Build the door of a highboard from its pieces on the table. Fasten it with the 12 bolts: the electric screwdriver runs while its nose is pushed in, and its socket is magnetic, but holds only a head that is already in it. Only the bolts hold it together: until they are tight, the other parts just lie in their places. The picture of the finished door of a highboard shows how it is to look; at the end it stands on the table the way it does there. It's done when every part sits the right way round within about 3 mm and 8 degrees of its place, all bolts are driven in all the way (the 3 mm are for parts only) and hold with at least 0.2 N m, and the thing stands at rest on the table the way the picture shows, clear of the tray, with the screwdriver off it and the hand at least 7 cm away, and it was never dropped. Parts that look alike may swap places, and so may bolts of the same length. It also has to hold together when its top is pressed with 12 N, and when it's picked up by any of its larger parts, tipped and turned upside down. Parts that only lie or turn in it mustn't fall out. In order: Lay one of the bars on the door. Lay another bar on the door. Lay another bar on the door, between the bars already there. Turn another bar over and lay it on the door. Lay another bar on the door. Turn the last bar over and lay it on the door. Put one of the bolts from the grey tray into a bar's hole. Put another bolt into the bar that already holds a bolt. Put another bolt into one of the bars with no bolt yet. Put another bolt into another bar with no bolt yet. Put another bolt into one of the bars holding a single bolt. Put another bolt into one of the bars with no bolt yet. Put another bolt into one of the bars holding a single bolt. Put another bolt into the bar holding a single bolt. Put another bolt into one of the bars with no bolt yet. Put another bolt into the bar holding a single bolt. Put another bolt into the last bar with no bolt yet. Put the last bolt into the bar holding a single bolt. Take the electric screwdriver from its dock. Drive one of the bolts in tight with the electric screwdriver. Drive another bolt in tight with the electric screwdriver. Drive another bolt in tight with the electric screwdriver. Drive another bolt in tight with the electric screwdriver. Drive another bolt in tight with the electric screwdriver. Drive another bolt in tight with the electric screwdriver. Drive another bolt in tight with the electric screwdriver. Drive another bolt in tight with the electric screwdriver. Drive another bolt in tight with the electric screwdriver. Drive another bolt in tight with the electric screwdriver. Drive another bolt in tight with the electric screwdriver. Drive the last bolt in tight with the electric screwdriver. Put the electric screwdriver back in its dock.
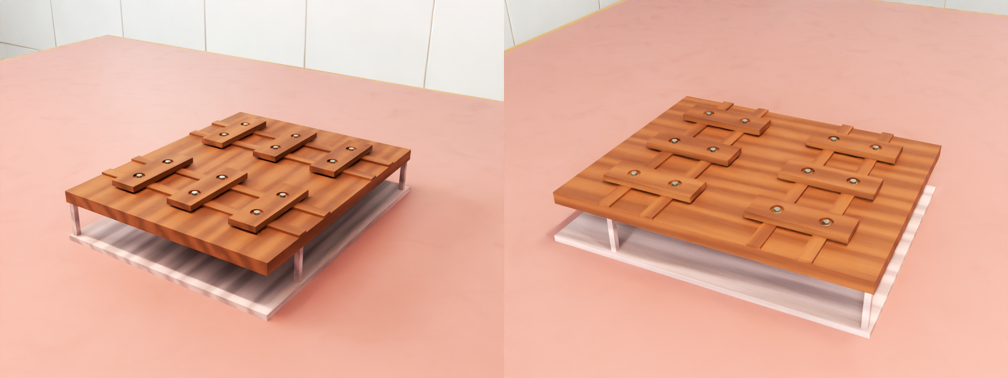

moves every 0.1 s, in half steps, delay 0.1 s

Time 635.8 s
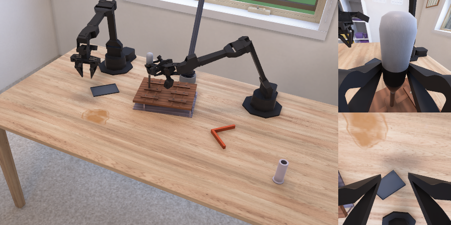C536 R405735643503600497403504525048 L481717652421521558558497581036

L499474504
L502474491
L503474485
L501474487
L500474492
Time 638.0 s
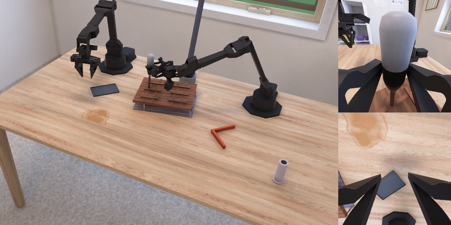C536 R405735643503600497403504525048 L482718651420517557558498582036

hold
L505514503
hold
L505516503
hold
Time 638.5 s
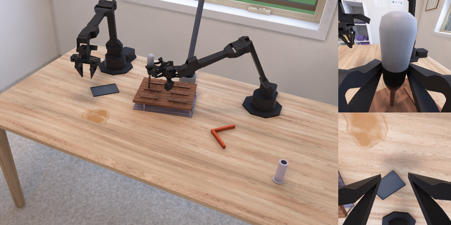C536 R405735643503600497403504525048 L482718651420517557558498582036

hold
hold
L503516503
hold
L502518502
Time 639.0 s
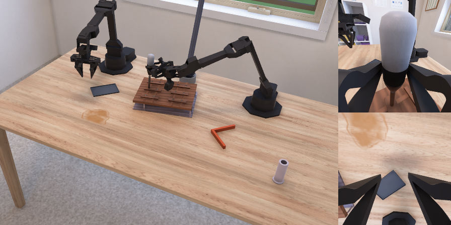C536 R405735643503600497403504525048 L482718651420517557558498582036

hold
hold
hold
L505516503
hold
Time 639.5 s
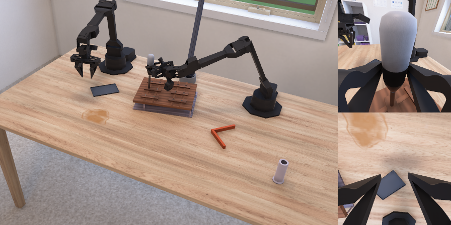C536 R405735643503600497403504525048 L482719651420517557558498582036

L504516501
hold
L502518502
hold
hold
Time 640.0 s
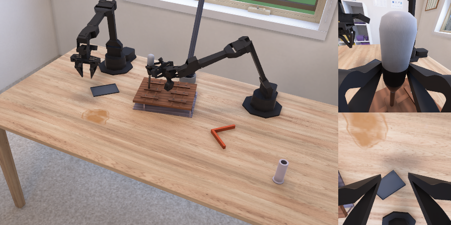C536 R405735643503600497403504525048 L482719651420517557558498582036

hold
hold
hold
hold
hold
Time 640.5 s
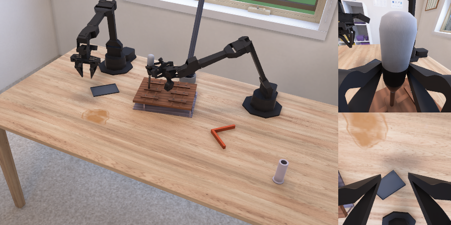C536 R405735643503600497403504525048 L482719651420517557558498582036

hold
hold
hold
hold
hold
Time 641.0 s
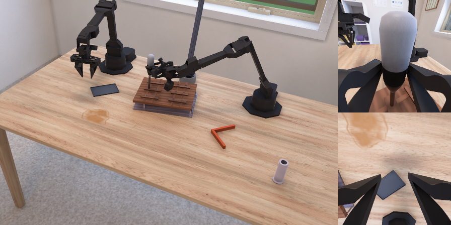C536 R405735643503600497403504525048 L482719651420517557558498582036

hold
hold
hold
hold
hold
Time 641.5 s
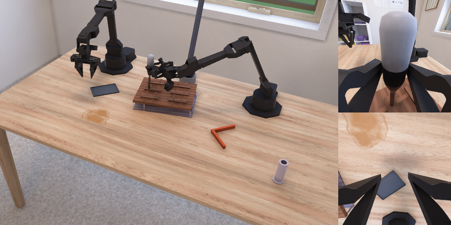C536 R405735643503600497403504525048 L482719651420517557558498582036

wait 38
L505510503
L502468502499500506500
L502414502500500516500
L502394502498500521500
L502392502
L510390500500500516500
L518390496501498514500
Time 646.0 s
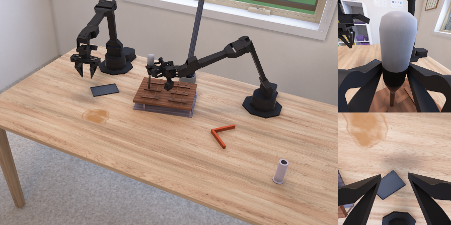C536 R405735643503600497403504525048 L482718651420517557558499582036

L534388497500498510500
L546400496500498508500
L553420497499498504500
L550434495499498504500
L536458496498498502500
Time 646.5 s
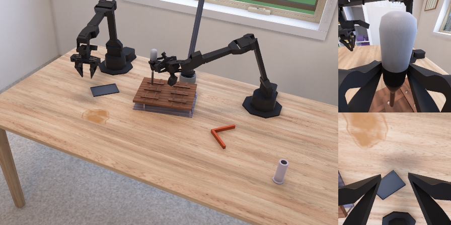C536 R405735643503600497403504525048 L487711652420519557558498582036

L518482496500498502500
L507486494
L503476493501498506500
L501472494
hold
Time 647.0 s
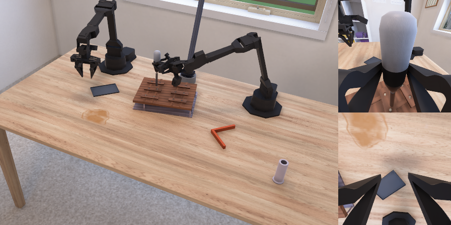C536 R405735643503600497403504525048 L491714652421522557558497582036

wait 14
L500470492
L502472489
L505476487
L506480489
L506482489
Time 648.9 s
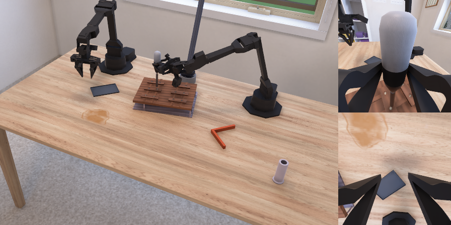C536 R405735643503600497403504525048 L491715651421522557558497582036

L505482493
L503480497
L500478502
hold
L502476491
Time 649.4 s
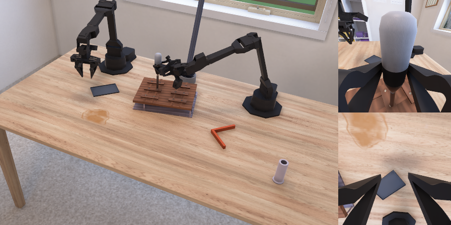C536 R405735643503600497403504525048 L492716651420522557557497582036

L503476485
hold
L500472490
L499472506
L498472517
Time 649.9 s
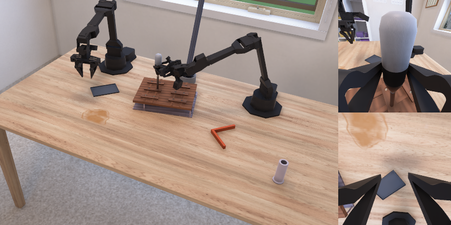C536 R405735643503600497403504525048 L493717649420522557557496582036

L498472519
L501472514
L504472499
L506472489
L505474487
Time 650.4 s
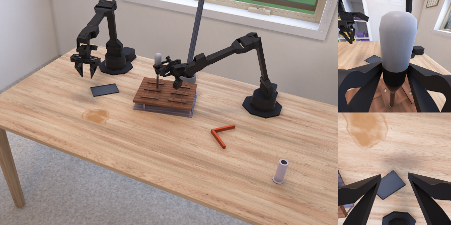C536 R405735643503600497403504525048 L492717650420521556557496582036

L500474490
L495474503
L492476512
L494478511
L496478509
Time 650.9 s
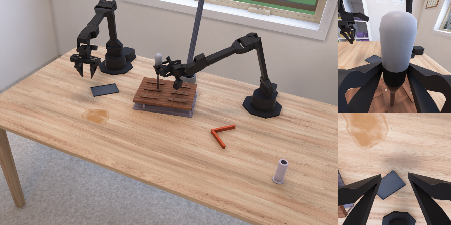C536 R405735643503600497403504525048 L492717650420521556557496582036

L499480504
L500480498
hold
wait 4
L500480492
L503480485
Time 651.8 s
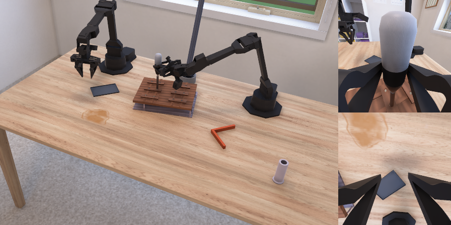C536 R405735643503600497403504525048 L492717650420521557557497582036

L504482481
hold
L501482494
L498484509
L496484517
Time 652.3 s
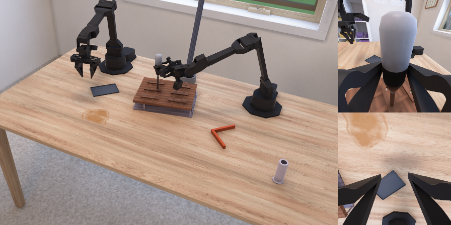C536 R405735643503600497403504525048 L493717649420521557557496582036

hold
L501486512
L503486497
L504486491
hold
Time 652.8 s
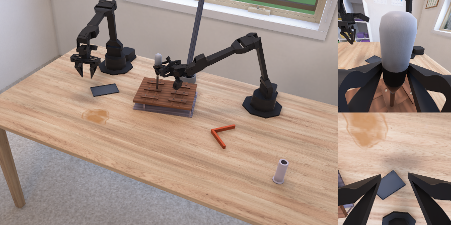C536 R405735643503600497403504525048 L492717650420520556557497582036

L501486496
L500486498
L500488500
hold
hold
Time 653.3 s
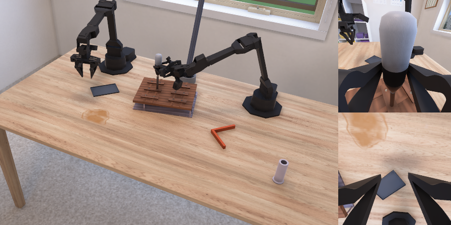C536 R405735643503600497403504525048 L493717650420520557557497582036

L500484500
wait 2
L502490500
L504496501
L506504501
L508510500
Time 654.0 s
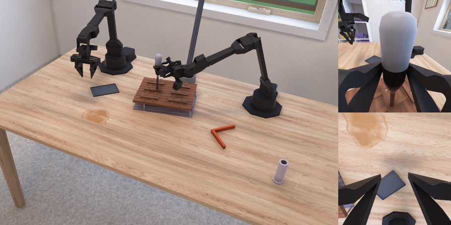C536 R405735643503600497403504525048 L492718650420520556557497582036

L508514500
L508518500
L508520500
L506518501
hold
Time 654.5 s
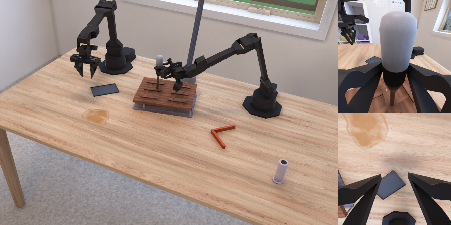C536 R405735643503600497403504525048 L493719649419518556557498582036

hold
hold
hold
hold
hold
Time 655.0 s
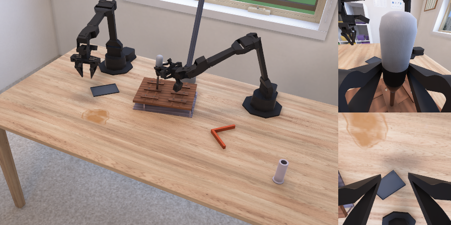C536 R405735643503600497403504525048 L493719649419517556557498582036

L505518503
hold
hold
L505520503
hold
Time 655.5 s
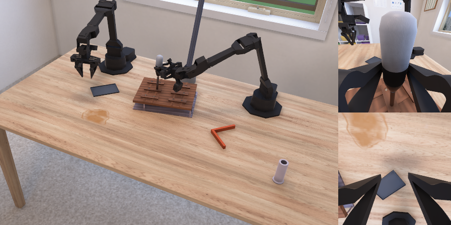C536 R405735643503600497403504525048 L493719649419517556557498582036

hold
L505520503
L505522505
hold
L505524503
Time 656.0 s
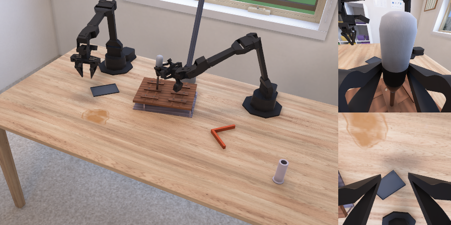C536 R405735643503600497403504525048 L493719649419517556557499582036

hold
hold
hold
L505524503
hold
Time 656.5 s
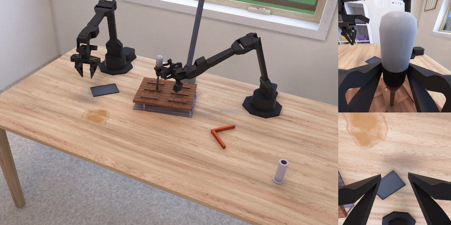C536 R405735643503600497403504525048 L493719649419517556557499582036

hold
hold
hold
hold
hold
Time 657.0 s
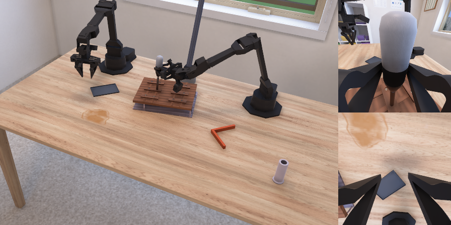C536 R405735643503600497403504525048 L493719649419517556557499582036

hold
hold
hold
hold
hold
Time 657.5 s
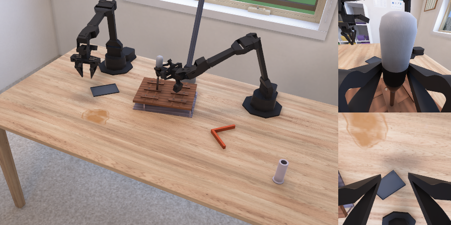C536 R405735643503600497403504525048 L493720649419517556557499582036

hold
hold
hold
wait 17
L503500503498500500500
L500450502498500511500
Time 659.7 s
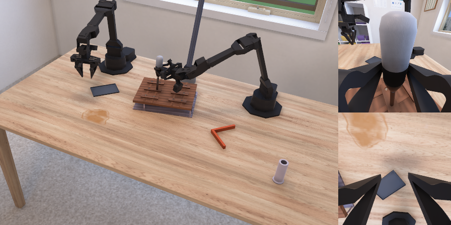C536 R405735643503600497403504525048 L493720649419517556557499582036

L500412500498500519500
L500402498
L499398496
L498388490500498518500
L495388479500496516500
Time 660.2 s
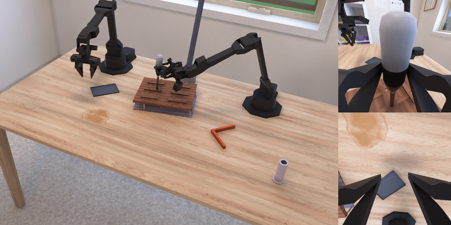C536 R405735643503600497403504525048 L493717649419517556557499582036

L487414460500492508500
L477434440501488504500
L470440421500484502500
L467448413498482502500
L471460422498484502500
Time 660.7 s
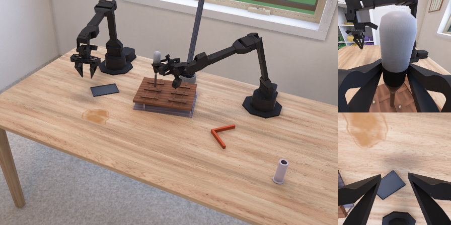C536 R405735643503600497403504525048 L491710643417517553553498584036

L481466441498488502500
L493480467
L500488484501496504500
L503488493501498504500
hold
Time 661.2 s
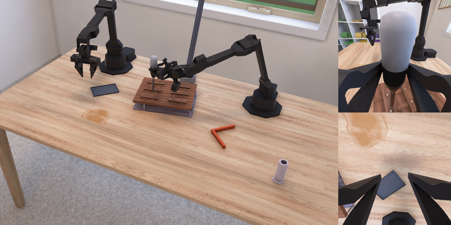C536 R405735643503600497403504525048 L488712632414521547547497588036

hold
hold
hold
hold
hold
L501472494
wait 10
L502474491
L506480489
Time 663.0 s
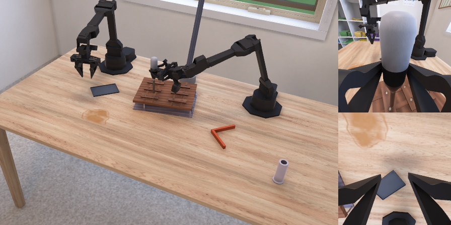C536 R405735643503600497403504525048 L488713633414522547547496588036

L507484486
L505486487
L504486489
L504488491
L502486498
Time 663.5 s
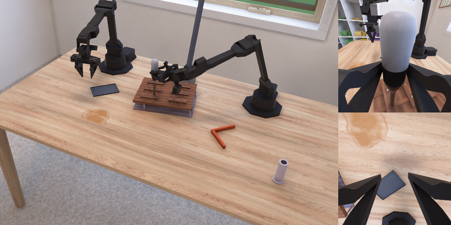C536 R405735643503600497403504525048 L489716631414522546547497588036

L497480505
L498476500
L502474489
L505474485
hold
